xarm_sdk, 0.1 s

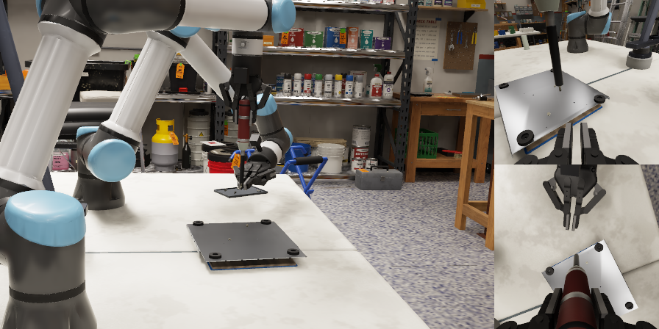R 443 158 300, 0 1 -100, 92 -39 -1, 32. L 464 240 108, -48 -82 -30, -85 52 -5, 8. Camera 233 -1391 485, 14 97 -19, 99 -13 4
right.set_servo_cartesian([443.3, 158.4, 300.4, -179.6, -0.3, 67.0])
right.set_gripper_position(317)
left.set_servo_cartesian([464.3, 240.2, 107.9, -171.0, -72.6, -129.9])
left.set_gripper_position(79)

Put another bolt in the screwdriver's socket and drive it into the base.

right.set_servo_cartesian([449.5, 112.2, 284.2, -179.6, -0.1, 67.0])
right.set_gripper_position(219)
left.set_servo_cartesian([470.6, 280.3, 105.7, -158.4, -65.1, -150.4])
left.set_gripper_position(89)
